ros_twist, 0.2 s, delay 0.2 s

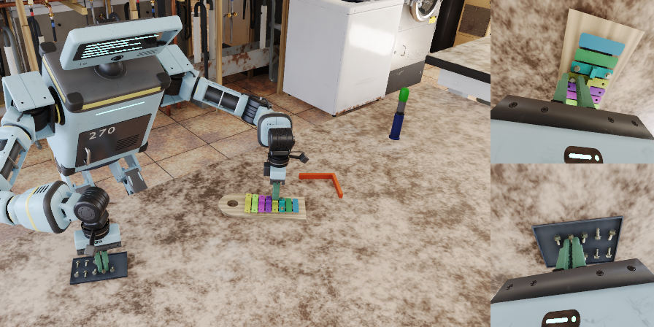R 543 -258 15, 0 -1 -100, -32 -95 1, 4. L 591 327 37, 0 -1 -100, 75 -66 0, 17. Base. Camera 1482 -536 915, -66 54 -53, 62 78 3

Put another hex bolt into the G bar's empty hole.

right_twist: {linear: {x: 0.005, y: -0.002, z: 0.030}, angular: {x: 0.00, y: 0.00, z: 0.00}}
right_gripper: {position: 0.000}
left_twist: {linear: {x: 0.000, y: 0.002, z: 0.031}, angular: {x: 0.00, y: 0.00, z: 0.00}}
left_gripper: {position: 0.022}
cmd_vel: {linear: {x: 0.000, y: 0.000}, angular: {z: 0.00}}
